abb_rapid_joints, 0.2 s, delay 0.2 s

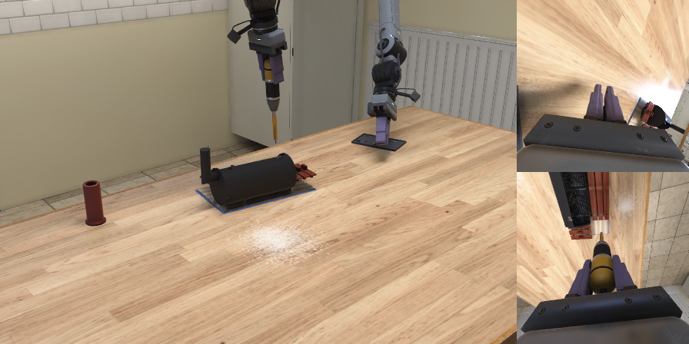R joints 64 55 -102 129 -60 -29 66, 273 -176 285, 1 19 -98, -100 3 0, 36. L joints 17 39 -72 79 -10 -11 -74, 389 141 71, 39 -48 -79, 19 -79 58, 8. Torso joints 664. Base. Camera 1435 -1183 647, -71 59 -38, 64 77 -1
T_ROB_R: MoveAbsJ [63.6,55.0,-101.8,129.1,-60.2,-28.8,66.0], vmax, fine, tool0;
T_ROB_R: g_MoveTo 35.6;
T_ROB_L: MoveAbsJ [17.1,39.3,-71.8,79.3,-9.6,-10.8,-74.1], vmax, fine, tool0;
T_ROB_L: g_MoveTo 8.3;
Set_torso [664.4];
Set_base [0.0,0.0,0.0];

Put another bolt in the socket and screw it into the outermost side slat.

T_ROB_R: MoveAbsJ [59.4,56.3,-105.0,128.2,-58.5,-34.6,61.3], vmax, fine, tool0;
T_ROB_R: g_MoveTo 0.0;
T_ROB_L: MoveAbsJ [11.9,42.0,-63.7,81.7,-15.4,-12.0,-51.9], vmax, fine, tool0;
T_ROB_L: g_MoveTo 9.2;
Set_base [0.0,0.1,0.0];
